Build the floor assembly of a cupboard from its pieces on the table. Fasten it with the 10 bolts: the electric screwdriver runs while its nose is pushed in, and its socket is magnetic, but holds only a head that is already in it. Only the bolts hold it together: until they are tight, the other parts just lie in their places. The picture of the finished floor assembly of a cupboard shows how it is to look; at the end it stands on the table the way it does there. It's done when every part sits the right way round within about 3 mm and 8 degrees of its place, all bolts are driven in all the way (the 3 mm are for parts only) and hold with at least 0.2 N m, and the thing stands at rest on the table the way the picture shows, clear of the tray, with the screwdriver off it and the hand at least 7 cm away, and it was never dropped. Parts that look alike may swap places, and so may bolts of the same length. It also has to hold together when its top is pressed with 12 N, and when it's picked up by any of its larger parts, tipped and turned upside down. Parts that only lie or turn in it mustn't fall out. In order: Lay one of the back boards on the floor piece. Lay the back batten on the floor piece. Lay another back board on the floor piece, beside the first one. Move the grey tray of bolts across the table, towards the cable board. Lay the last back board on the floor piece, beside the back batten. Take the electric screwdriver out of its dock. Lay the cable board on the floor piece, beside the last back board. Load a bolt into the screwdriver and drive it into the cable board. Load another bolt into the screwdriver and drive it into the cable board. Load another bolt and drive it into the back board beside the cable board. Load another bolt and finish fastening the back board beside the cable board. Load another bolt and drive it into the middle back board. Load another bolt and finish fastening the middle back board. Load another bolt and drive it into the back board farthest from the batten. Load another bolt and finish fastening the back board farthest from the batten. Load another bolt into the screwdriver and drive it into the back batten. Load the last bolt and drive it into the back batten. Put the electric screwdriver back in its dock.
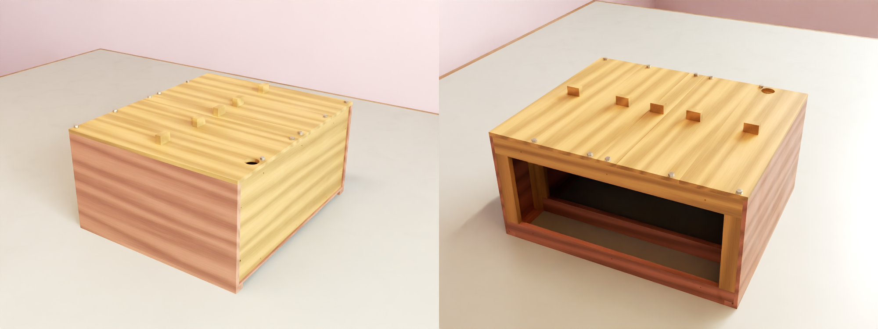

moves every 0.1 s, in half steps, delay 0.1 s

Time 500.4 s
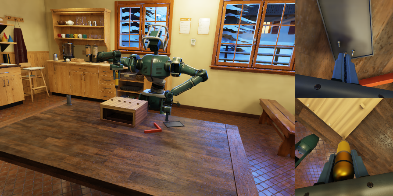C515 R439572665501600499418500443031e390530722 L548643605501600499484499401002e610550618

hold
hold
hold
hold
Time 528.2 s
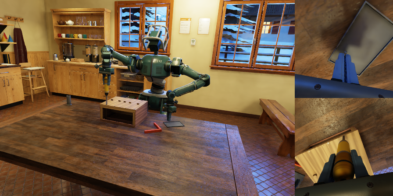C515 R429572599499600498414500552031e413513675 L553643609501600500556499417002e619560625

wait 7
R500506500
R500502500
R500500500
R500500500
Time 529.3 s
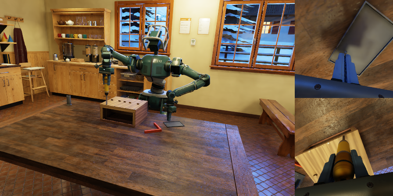C515 R429572599500600498414501552031e413513675 L553643608501600500556499417002e619560625

R500500500
hold
hold
hold
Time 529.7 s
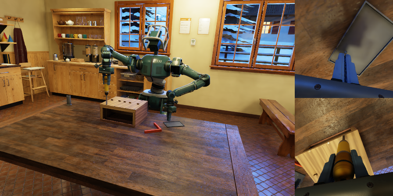C515 R429572599500600498414501552031e413513675 L553643608501600500556499417002e619560625

hold
hold
hold
hold
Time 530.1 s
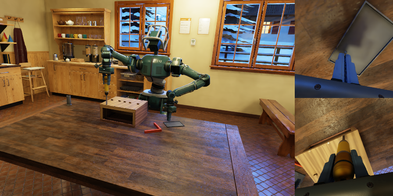C515 R429572599500600498414501552031e413513675 L553643608501600500556499417002e619560625

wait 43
R495502503499500496500 L496494499501494502500
R487502509495500488500 L488486497504482507500
R475504516491500481500 L477472493509466513500
R463508521487500471500 L465460492516448517500
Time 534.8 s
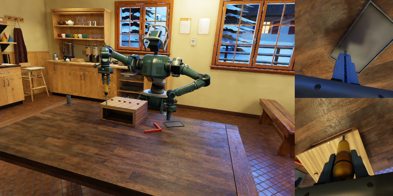C515 R426571601507600494415509551031e409515679 L550640608496600503567505426002e619560626

R458512523485500466500 L457452490521436521500
R455514525483500466500 L453448491525430522500
R460514524484500468500 L453446491532426520500
R467514520487500473500 L452446493536428519500
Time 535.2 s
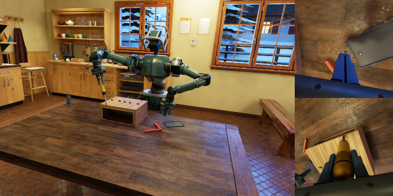C515 R416573606530593482420536549031e398523692 L540629607477596514592526470002e620559626

R477512514491500481500 L452448494539430517500e497492497
R487504509495498488500 L452450499542432514500
R493494504 L451450498547432511500
R497482503 L450450500551436511500
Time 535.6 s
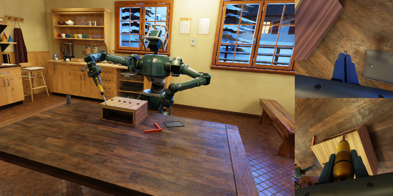C515 R412574608539589477424545546031e395526697 L529618606457586526589536528002e619558625

R504468501501500498500 L449450502554438509500
R510454501 L447450504556440508500
R535452502 L447452504557446506500
R568460503 L451454503555454503500
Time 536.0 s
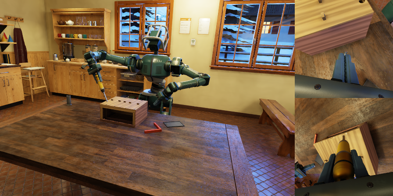C515 R415566609540589478424546547031e396523697 L517607607439571535564518574002e616559624

R594470506e507472504 L462460502548464501500
R604472509 L474472503533474501500
R604472513500500500500 L487484502518484501500
R602474513 L495494503508494500500
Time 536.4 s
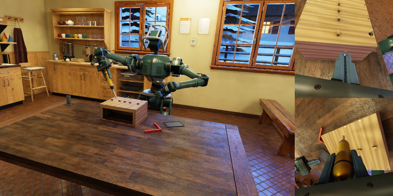C515 R436561610539589478424545547031e397518697 L511600607430560539547497588002e614560623

R602476513
R603478511 L500500500
R605478511e525466478
R604476513
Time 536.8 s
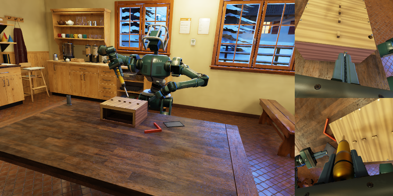C515 R459556613539589478424545547031e402512693 L511600607430560540547496588002e614560622

R604476515
R602476513
R601478510
R596482507
